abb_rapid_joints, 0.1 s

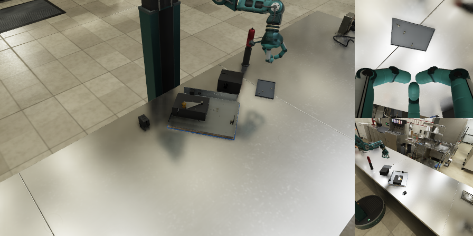R joints -18 32 61 -30 -84 -81, 586 138 188, 16 24 -96, -27 94 19, 9, tips 0 -14 136, 11 6 135, -11 6 134. Torso joints 839. Base. Camera 1154 -1002 932, -54 48 -69, 67 74 0
MoveAbsJ [-18.3,32.3,60.8,-29.7,-84.3,-81.3], vmax, fine, tool0;
g_MoveTo 9.3;
Set_thumb [0.0,-14.3,135.5];
Set_index [10.7,6.2,134.9];
Set_middle [-10.6,6.1,134.5];
Set_torso [839.3];
Set_base [0.0,0.0,0.0];

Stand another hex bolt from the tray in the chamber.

MoveAbsJ [-19.0,34.5,57.6,-34.4,-80.9,-94.8], vmax, fine, tool0;
g_MoveTo 15.5;
Set_thumb [0.0,-15.9,136.9];
Set_index [13.7,8.0,136.7];
Set_middle [-13.6,8.0,136.3];
